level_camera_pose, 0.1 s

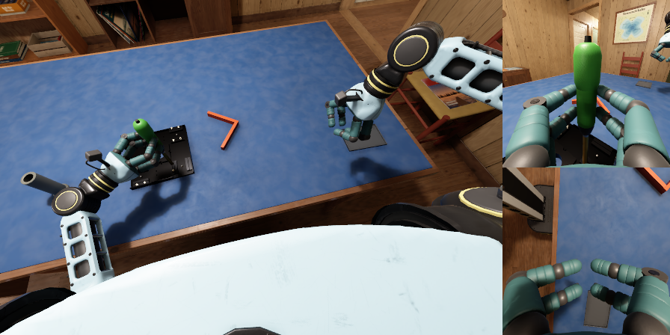R 224 418 313, -25 97 -8, -33 0 95, 9, tips 19 -13 109, 19 13 109, -19 13 109, -19 -13 109. L -274 445 300, 62 -2 78, 78 0 -62, 22, tips 19 20 130, 19 -18 130, -19 -19 130, -19 19 131. Base. Camera 1370, 0 90 44, 100 0 0
R556605328475597492467500595009t500500500i500500500m500500500r500500500 L431611325562498578578500438022t500500500i500500500m500500500r500500500 B500500500

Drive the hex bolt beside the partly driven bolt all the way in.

Ri500499500 L431612325562498578578500438007t499473487i499539475m499541474r499458473
